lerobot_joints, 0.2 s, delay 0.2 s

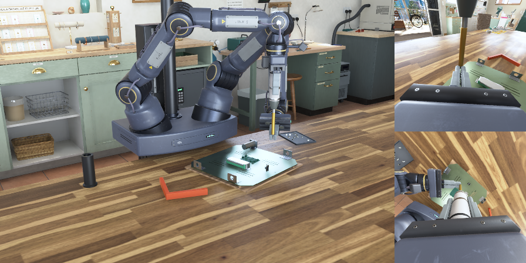R joints -39 53 15 57 -24 88 -2, 453 142 289, 0 0 -100, 83 -55 0, 35. L joints -2 48 -35 131 113 83 0, 445 150 121, 68 -69 -24, -71 -70 -2, 2. Torso joints 481. Base. Camera 1546 -836 614, -81 50 -31, 53 85 -2
{"right_j1.pos": -39.4, "right_j2.pos": 52.6, "right_j3.pos": 14.6, "right_j4.pos": 56.7, "right_j5.pos": -24.4, "right_j6.pos": 88.1, "right_j7.pos": -2.0, "right_grip.pos": 32, "left_j1.pos": -1.8, "left_j2.pos": 48.3, "left_j3.pos": -35.3, "left_j4.pos": 131.3, "left_j5.pos": 113.3, "left_j6.pos": 82.9, "left_j7.pos": 0.1, "left_grip.pos": 1, "t1.pos": 481.2, "forward.pos": 0.0, "left.pos": 0.0, "turn_left.pos": 0.0}

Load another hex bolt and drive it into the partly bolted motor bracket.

{"right_j1.pos": -40.9, "right_j2.pos": 52.4, "right_j3.pos": 11.0, "right_j4.pos": 56.4, "right_j5.pos": -21.6, "right_j6.pos": 87.8, "right_j7.pos": 14.5, "right_grip.pos": 0, "left_j1.pos": -1.8, "left_j2.pos": 48.3, "left_j3.pos": -35.3, "left_j4.pos": 131.3, "left_j5.pos": 113.3, "left_j6.pos": 82.9, "left_j7.pos": 0.1, "left_grip.pos": 0, "t1.pos": 481.3, "forward.pos": 0.1, "left.pos": -0.2, "turn_left.pos": 0.0}
